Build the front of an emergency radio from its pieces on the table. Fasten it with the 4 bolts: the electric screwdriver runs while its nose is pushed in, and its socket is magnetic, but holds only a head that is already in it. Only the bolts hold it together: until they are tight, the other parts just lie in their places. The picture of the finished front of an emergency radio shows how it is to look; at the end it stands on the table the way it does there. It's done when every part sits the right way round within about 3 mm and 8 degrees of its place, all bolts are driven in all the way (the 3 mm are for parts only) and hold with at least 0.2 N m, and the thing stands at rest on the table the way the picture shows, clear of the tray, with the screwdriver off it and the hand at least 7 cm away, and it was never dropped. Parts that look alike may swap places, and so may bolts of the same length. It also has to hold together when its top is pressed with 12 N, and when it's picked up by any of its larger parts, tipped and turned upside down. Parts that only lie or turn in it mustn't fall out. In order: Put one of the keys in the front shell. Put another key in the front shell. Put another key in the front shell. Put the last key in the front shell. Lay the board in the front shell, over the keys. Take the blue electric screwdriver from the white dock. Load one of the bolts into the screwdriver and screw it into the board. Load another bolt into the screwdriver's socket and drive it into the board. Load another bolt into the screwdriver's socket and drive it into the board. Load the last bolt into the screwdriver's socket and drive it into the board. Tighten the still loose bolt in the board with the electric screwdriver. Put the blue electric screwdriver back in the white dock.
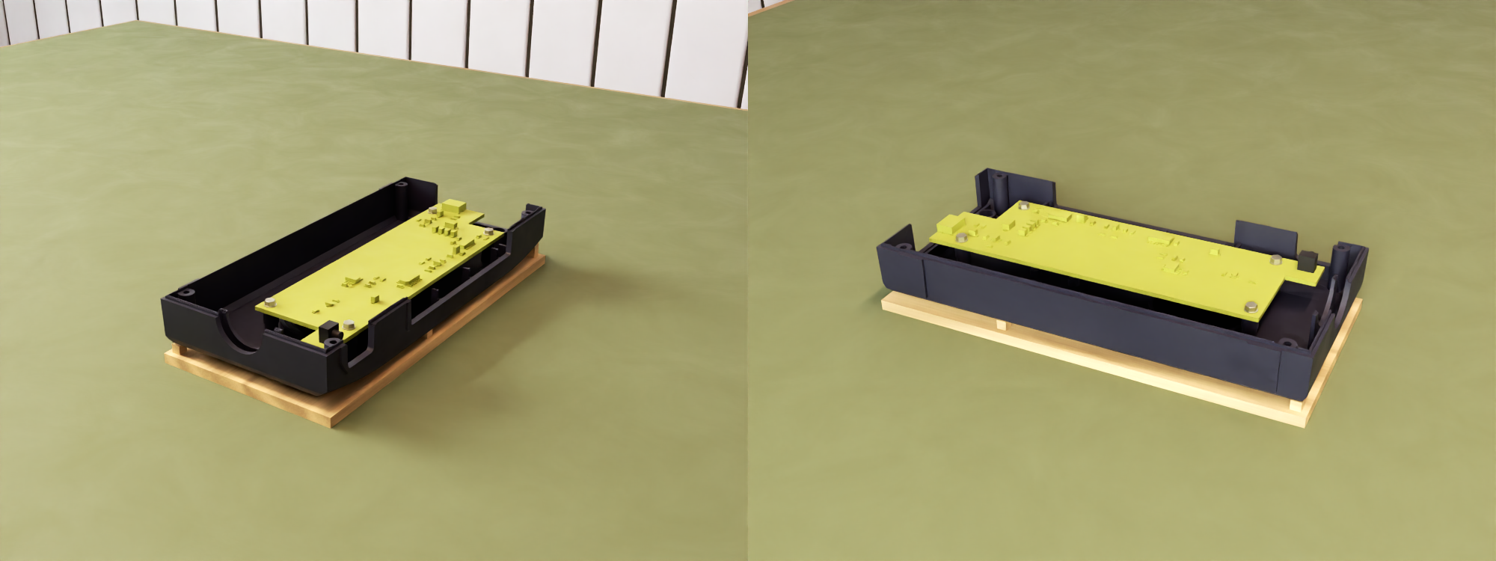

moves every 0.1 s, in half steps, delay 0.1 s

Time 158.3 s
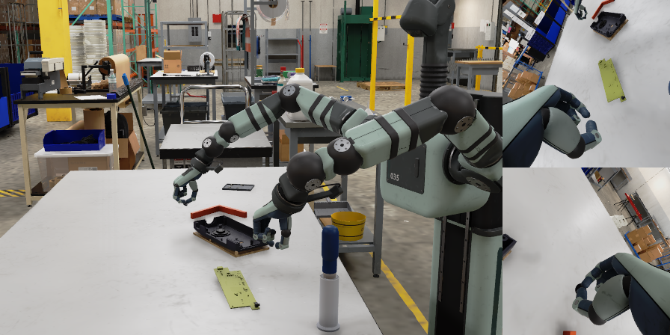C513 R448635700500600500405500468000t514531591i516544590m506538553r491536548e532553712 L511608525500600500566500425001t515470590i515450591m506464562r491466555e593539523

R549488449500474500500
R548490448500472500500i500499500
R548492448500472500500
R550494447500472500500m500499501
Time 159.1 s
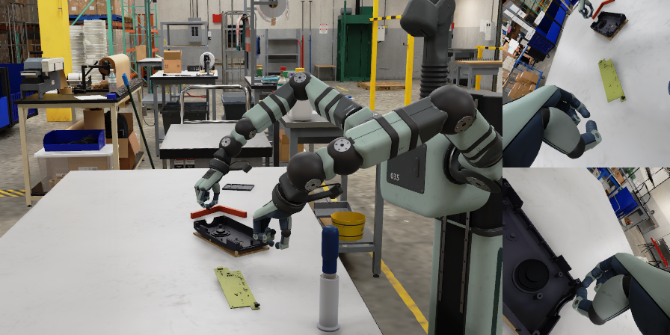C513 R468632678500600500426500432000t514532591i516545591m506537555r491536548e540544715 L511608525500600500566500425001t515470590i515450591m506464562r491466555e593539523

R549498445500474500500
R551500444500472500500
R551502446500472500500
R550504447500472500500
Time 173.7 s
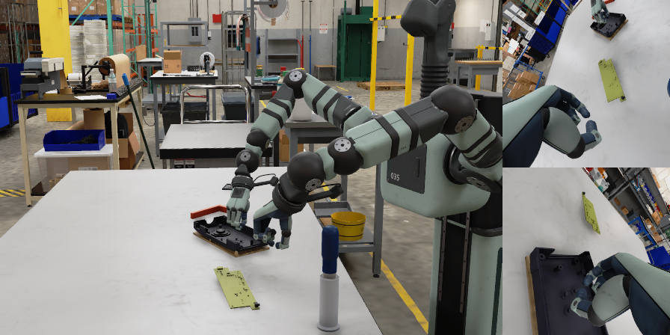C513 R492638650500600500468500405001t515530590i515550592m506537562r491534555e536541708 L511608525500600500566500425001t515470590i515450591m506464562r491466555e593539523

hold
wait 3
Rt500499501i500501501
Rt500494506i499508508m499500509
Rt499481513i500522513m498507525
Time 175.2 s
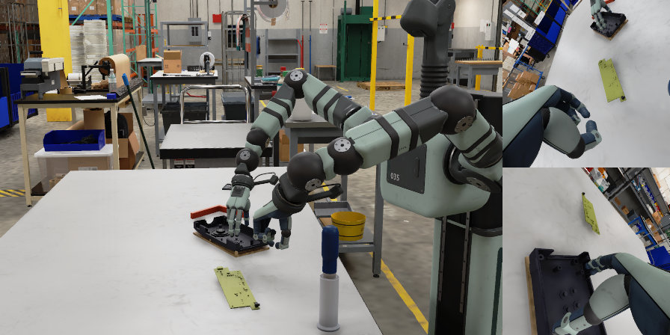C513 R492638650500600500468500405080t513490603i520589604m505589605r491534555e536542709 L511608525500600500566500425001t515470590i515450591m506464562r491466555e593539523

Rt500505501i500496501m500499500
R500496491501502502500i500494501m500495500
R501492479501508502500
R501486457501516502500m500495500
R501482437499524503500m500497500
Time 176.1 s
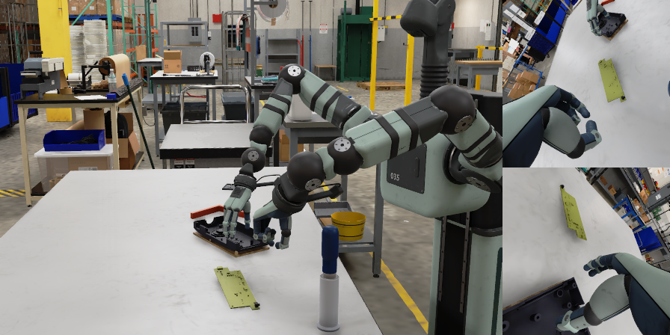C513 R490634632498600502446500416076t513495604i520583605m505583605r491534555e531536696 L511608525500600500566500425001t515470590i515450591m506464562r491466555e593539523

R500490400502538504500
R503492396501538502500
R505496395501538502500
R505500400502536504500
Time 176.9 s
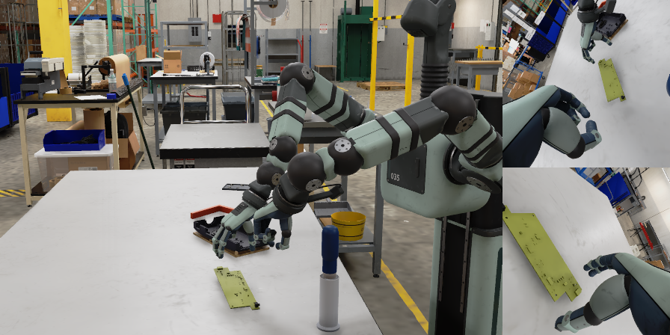C513 R490634590496600507410500457076t513495604i520583605m505583605r491534555e531535642 L511608525500600500566500425001t515470590i515450591m506464562r491466555e593539523

R498512441501522502500
R501506462501514502500
R501502484501508502500
hold
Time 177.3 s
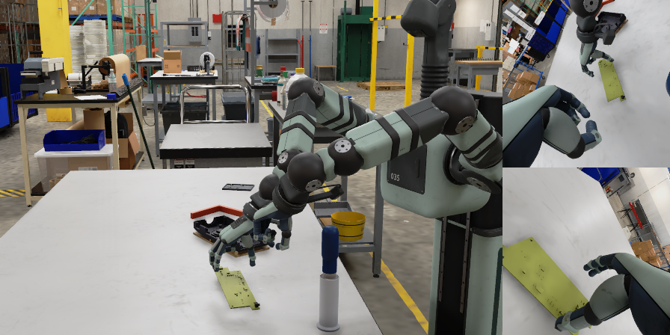C513 R489636576497600508404499473076t513495604i520583605m505583605r491534555e536543626 L511608524500600500566500425001t515470590i515450591m506464562r491466555e593539523

hold
R499498503
hold
hold
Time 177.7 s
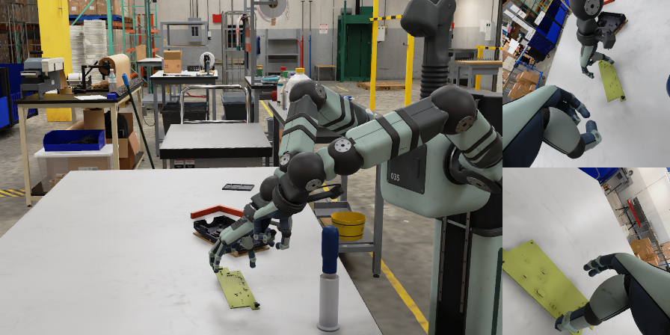C513 R489637575497600509403499474076t513495604i520583605m505583605r491534555e536543625 L511608525500600500566500425001t515470590i515450591m506464562r491466555e593539523

hold
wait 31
R501502502
R500506504
R498514505
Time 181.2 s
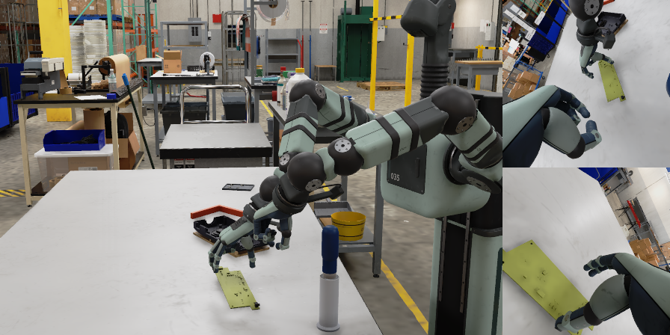C513 R489637575497600509403499474076t513495604i520583605m505583605r491534555e536544625 L511608525500600500566500425001t515470590i515450591m506464562r491466555e593539523

R497522504497500499500
R499530503
R499532503498500501500
R499528503
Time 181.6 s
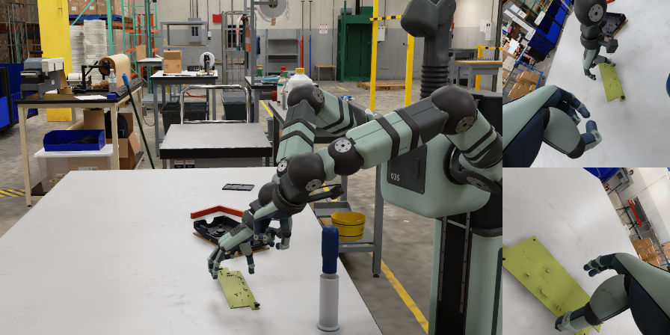C513 R489642575497600508403499474076t513495604i520583605m505583605r491534555e535547625 L511608525500600500566500425001t515470590i515450591m506464562r491466555e593539523

R500524504
R502518504
R502514504
R502508504
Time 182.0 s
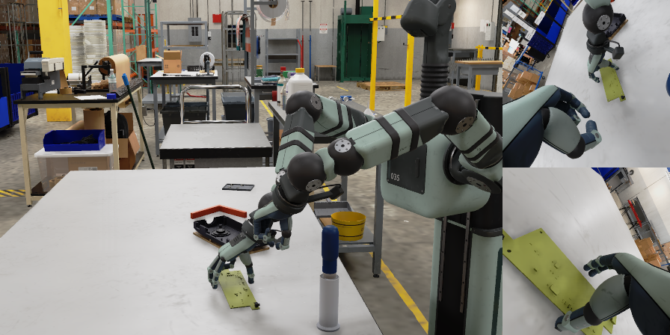C513 R489647576496600508403499474076t513495604i520583605m505583605r491534555e534550623 L511608525500600500566500425001t515470590i515450591m506464562r491466555e593539523

R502504504
R501502502
hold
hold
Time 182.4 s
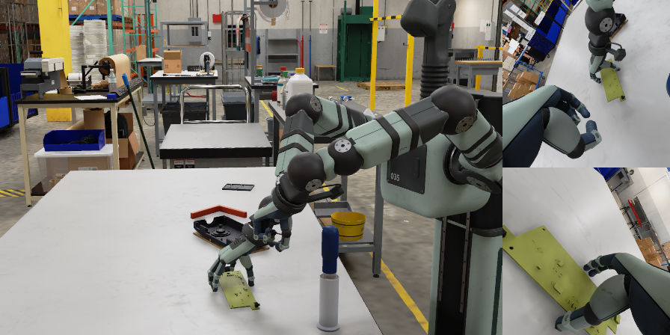C513 R489649576496600507403498474076t513495604i520583605m505583605r491534555e533552623 L511608525500600500566500425001t515470590i515450591m506464562r491466555e593539523

R502498504
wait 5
R501500502t500503500i500498500m500499500
Rt500506500i500494500m500496500
Rt500507500i500494500m500495500
Rt500507500i500494500m500495500
Rt500507500i500494500m500495500
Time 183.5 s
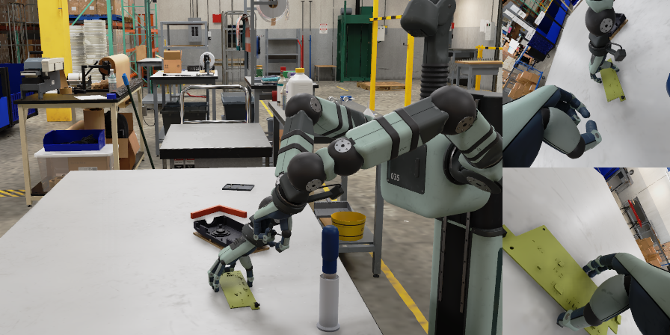C513 R489649576496600507403498474067t513500604i520578605m505580605r491534555e533552623 L511608525500600500566500425001t515470590i515450591m506464562r491466555e593539523

Rt500507500i500494500m500495500
Rt500503500i500498500m500495500
Rt500501500m500495500
Rt500503500i500498500m500499500
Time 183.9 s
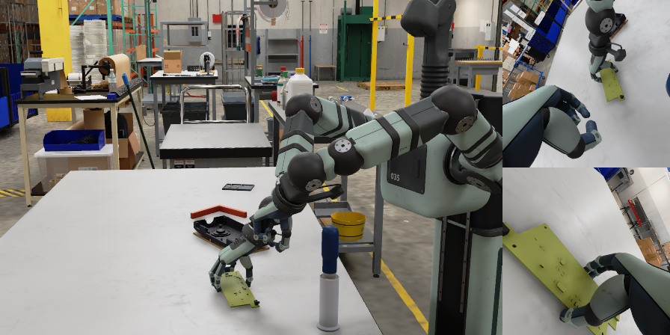C513 R489649576496600508403499474058t513504604i520574605m505575605r491534555e533552623 L511608525500600500566500425001t515470590i515450591m506464562r491466555e593539523

Rt500508501i500495501m500499500
Rt500514500i500493500m500497499r500500497
Rt501516499i499492500m500495499
Ri499492500m500494500
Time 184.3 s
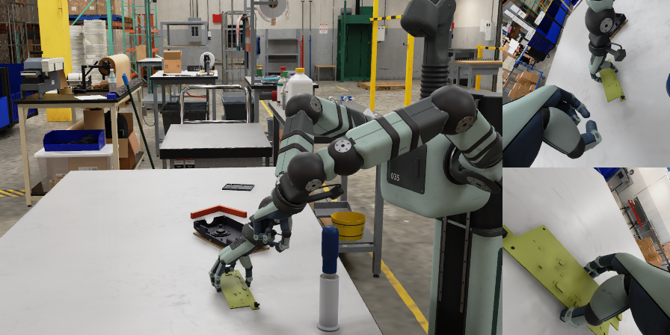C513 R489649576496600507403498474056t512505604i520574605m505574605r491534555e533552623 L511608525500600500566500425001t515470590i515450591m506464562r491466555e593539523

Rt501514499i499491500r500500498
Rt501513499i499489500m500495500r500500498
Rr500500498
Rt501513499r500500498
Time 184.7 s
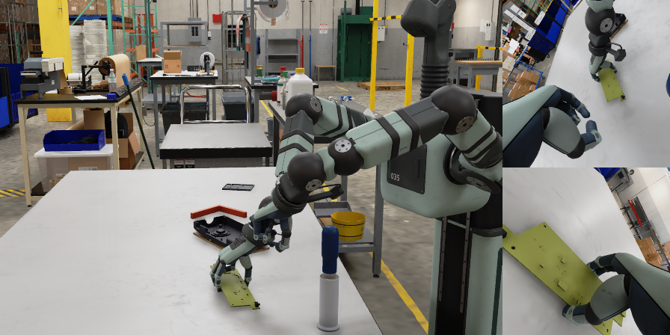C513 R489649576497600507403499474049t512509604i520572605m505568605r491534551e533552623 L511608525500600500566500425001t515470590i515450591m506464562r491466555e593539523

Rr500501498
Rr500501498
R502496504t502514499r500501498
R502492504r500501498
R501484502e496498506
R501478502r500501499
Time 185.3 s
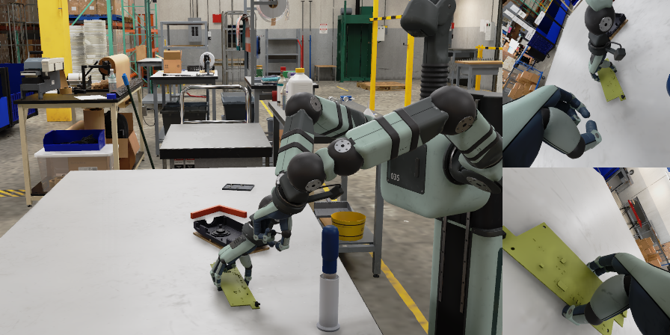C513 R489648576496600508403499474048t512509604i520572605m505568605r491536547e533551623 L511608525500600500566500425001t515470590i515450591m506464562r491466555e593539523

R501470502
R503466501
R503472501
R501480502
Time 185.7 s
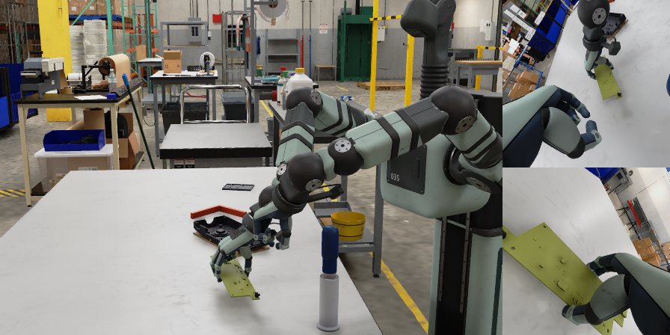C513 R489642575496600507403498474048t513509604i520572605m505568605r491536547e534548625 L511608525500600500566500425001t515470590i515450591m506464562r491466555e593539523

R499488503
hold
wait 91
Ri500490500
hold
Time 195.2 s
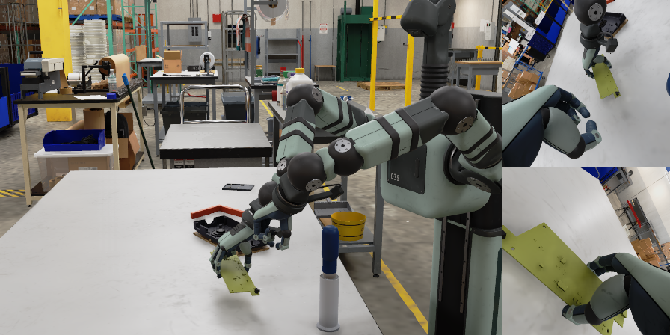C513 R489640575496600507403498474048t513509604i520572605m505568605r491536547e534546625 L511608525500600500566500425001t515470590i515450591m506464562r491466555e593539523

hold
hold
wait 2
R501498506500504500500
R500496509500508500500
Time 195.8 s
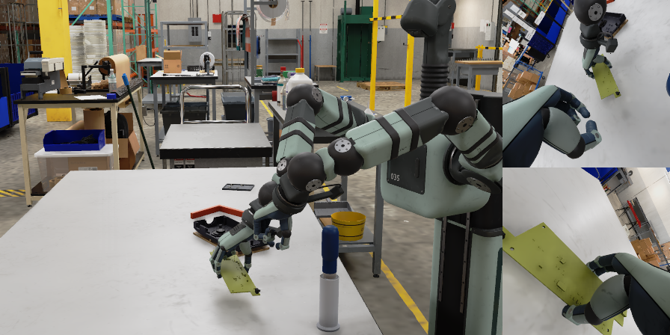C513 R489640576496600507403498475048t513509604i521572605m505568605r491536547e534546625 L511608525500600500566500425001t515470590i515450591m506464562r491466555e593539523

R499492516497514499500
R499490525497522499500
R499488534497530499500
R501486538496534497500
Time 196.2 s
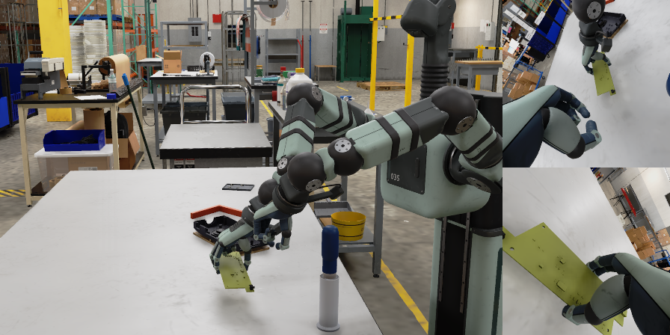C513 R488639579498600507401499488048t513509604i521572605m505568605r491536547e534545626 L511608525500600500566500425001t515470590i515450591m506464562r491466555e593539523

R500486540496538497500
R497488539496538497500t502514499
R497490539496538497500
R497492539497538499500
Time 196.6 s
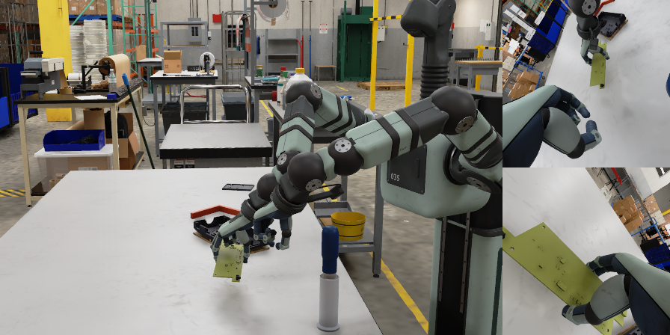C513 R488636587501600504401501515048t513509604i521572605m505568605r491536547e534544627 L511608525500600500566500425001t515470590i515450591m506464562r491466555e593539523

R497494539497538499500
R499494538497538499500
R500494540496538500500
R500494540496536500500
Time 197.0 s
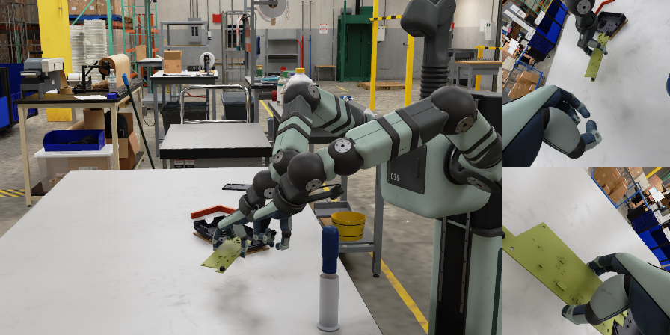C513 R487635595503600501410502543048t513509604i521572605m505568605r491536547e533545629 L511608525500600500566500425001t515470590i515450591m506464562r491466555e593539523

R500492540496536500500
R499492538496538500500e500498500
R499492538496538500500t502514499i498489500e506494495
R499492538497538499500
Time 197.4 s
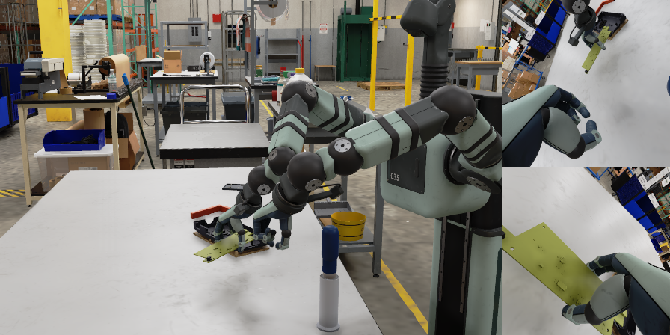C513 R487634603502600496425504566048t513509604i521572605m505568605r491536547e531544631 L511608525500600500566500425001t515470590i515450591m506464562r491466555e593539523

R499494538497538499500e498500501
R497494539496538502500i499490500e502496499
R499494538496538502500m500499500
R501496539498536501500e497502504
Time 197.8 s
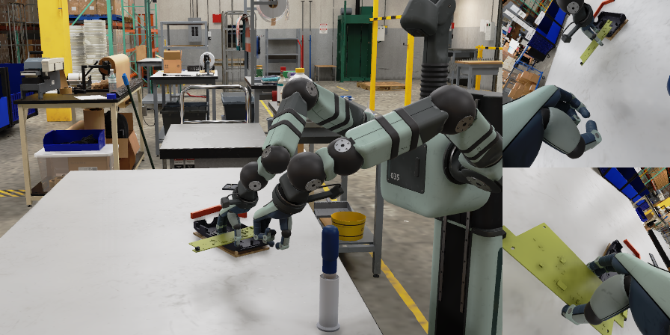C513 R486633611500600493447506584048t513509604i520572605m505567605r491536547e532543631 L511608525500600500566500425001t515470590i515450591m506464562r491466555e593539523

R501498539498536501500i499490499e502502499
R501498538498538501500
R501498538500538500500e496508500
R499500538500538500500e496506497
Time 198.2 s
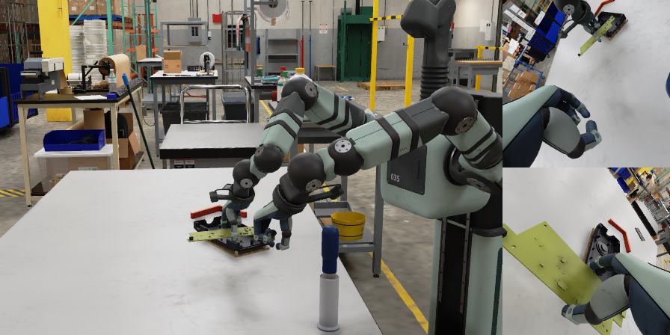C513 R486632618498600492472507596048t513509604i520571605m505568605r491536547e532543633 L511608525500600500566500425001t515470590i515450591m506464562r491466555e593539523

R501500538500538500500t501514499
R501498538500538500500
R500496540500538500500e493508504
R500498540500536500500
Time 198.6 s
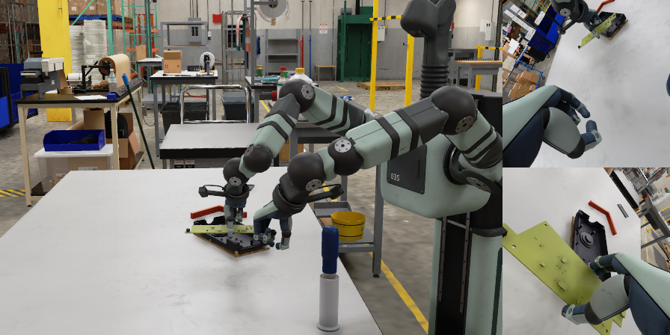C513 R485632626496600493501507600048t513509604i520571605m505568605r491536547e530544634 L511608525500600500566500425001t515470590i515450591m506464562r491466555e593539523

R501498538500536500500
R501500538500538500500e490510507
R501500538500538500500
R500498536500536500500
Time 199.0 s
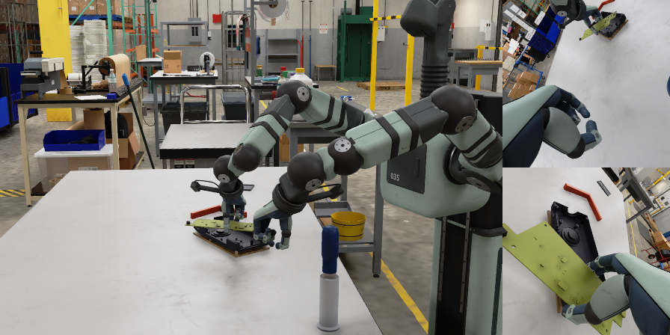C513 R485632634494600495528507596048t513509604i520571605m505568605r491536547e528544636 L511608525500600500566500425001t515470590i515450591m506464562r491466555e593539523

R498500537500538500500
R496502538500538500500
R497502539500538500500t501514499e489514510
R501504538500536500500
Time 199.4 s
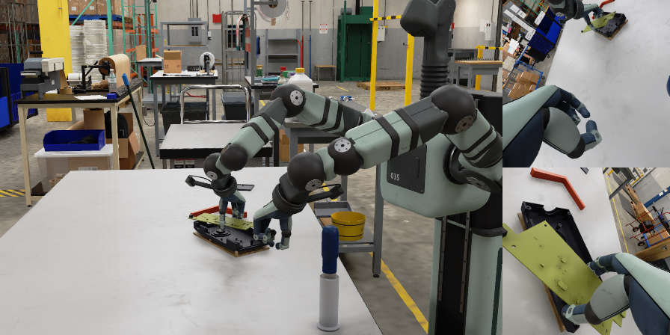C513 R484633642493600497554507584048t513509604i520571605m505568605r491536547e525547640 L511608525500600500566500425001t515470590i515450591m506464562r491466555e593539523

R502504537500536500500
R501506539500538500500
R500506536500536500500i500491500
R500506531500532500500m500498499e490512516
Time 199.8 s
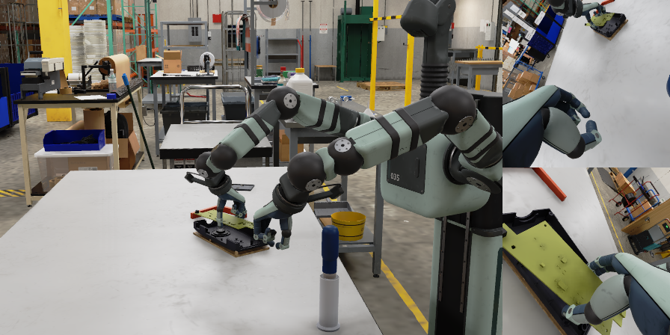C513 R484634650492600499575507566048t513509604i520571605m505568605r491536547e522549645 L511608525500600500566500425001t515470590i515450591m506464562r491466555e593539523

R502504523500524500500
R503502516500516500500
R503502510i499490500
R503500505500502500500
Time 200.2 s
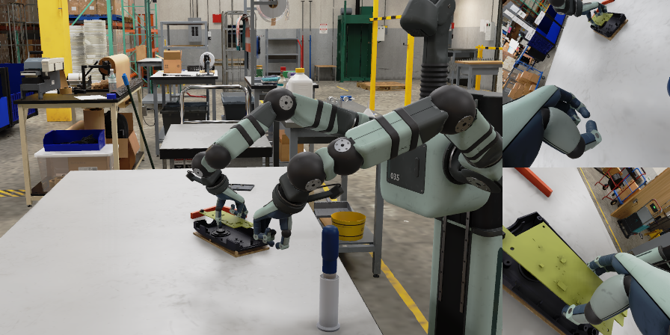C513 R483635654492600500585507553048t513509604i521571605m505567604r491536547e520551649 L511608525500600500566500425001t515470590i515450591m506464562r491466555e593539523

hold
hold
hold
hold
hold
hold
Rm500499500
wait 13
Rt502514499
hold
hold
hold
hold
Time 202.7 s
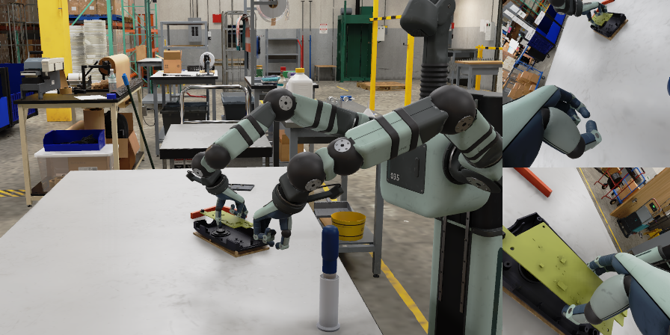C513 R483635654492600500585506553048t513509604i520572605m505568604r491536547e520551649 L511608525500600500566500425001t515470590i515450591m506464562r491466555e593539523

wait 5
R503504501499502503500
R502512499
R502522499499502503500
R502530499499502503500
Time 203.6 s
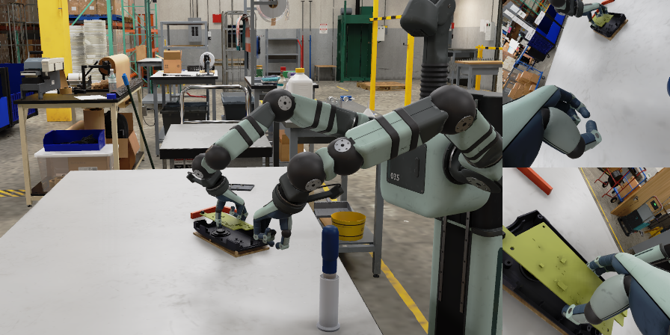C513 R483637654491600500585508552048t513509604i520572605m505568604r491536547e519551650 L511608525500600500566500425001t515470590i515450591m506464562r491466555e593539523

R502530499499500503500
R503526501
R503520501
R501512502
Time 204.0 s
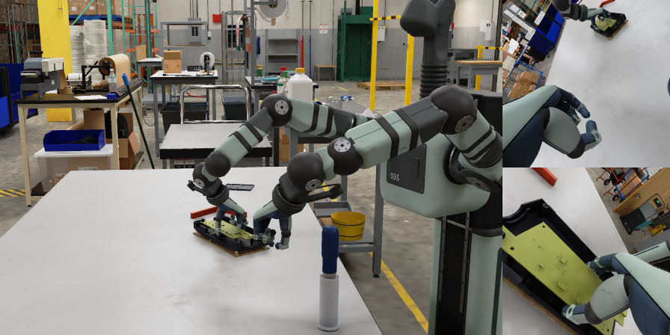C513 R483643654490599500585509552048t513509604i520572605m505568604r491536547e518555652 L511608525500600500566500425001t515470590i515450591m506464562r491466555e593539523

R501506502
R504504503i498491500
Rt502513499
Ri499490500
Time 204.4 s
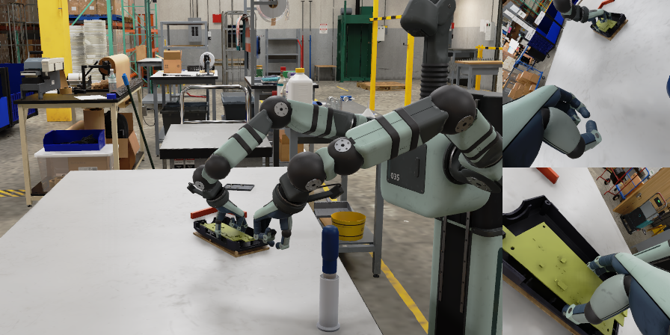C513 R483645654490599500585509552048t513509604i520572605m505568604r491536547e517556652 L511608525500600500566500425001t515470590i515450591m506464562r491466555e593539523

R504500500m500499501
hold
R503500501
Rm500498500
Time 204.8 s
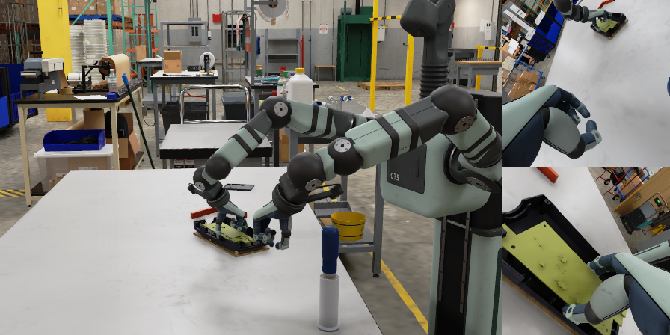C513 R483645654490599500585509552048t513509604i520572605m505568605r491536547e517556652 L511608525500600500566500425001t515470590i515450591m506464562r491466555e593539523

Rt501513499
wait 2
Rt501509499i499493500m500499500
Rt500502500i500498500
Rt500499500i500501500m500501500
R503498501
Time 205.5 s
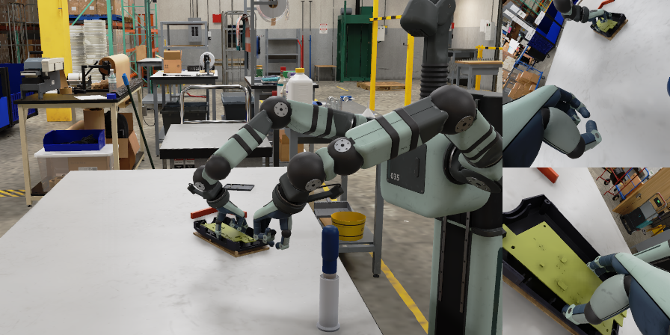C513 R483645654490599500585509552049t513509604i520573605m505568605r491536547e517556652 L511608525500600500566500425001t515470590i515450591m506464562r491466555e593539523

R504498503
R504498503499500503500
R505496502t500498500i500501500m500503500
Rt500493500i500505500m500507500r500499502
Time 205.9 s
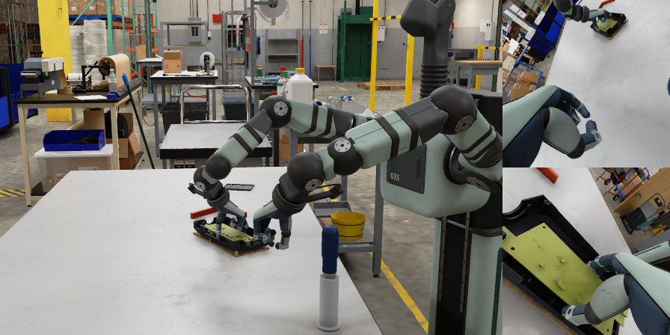C513 R483645654489599499585510552052t513508604i520575605m506569605r491536547e517556653 L511608525500600500566500425001t515470590i515450591m506464562r491466555e593539523

R504496503498502501500t500490500i500508500m500509500r500499504
R504496503t500490499r500499504
R504494503499500503500t500490499i499502500m500504500r500499505
R503492501i499498500r500499504
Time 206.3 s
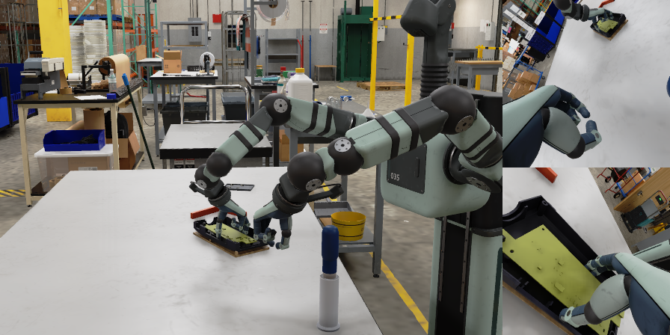C513 R484644654488599499585511551064t513503605i520582605m506577605r491535550e517555655 L511608525500600500566500425001t515470590i515450591m506464562r491466555e593539523

R503488501t500499500r500499504
R503484501t500503500
R504476500
R504464500
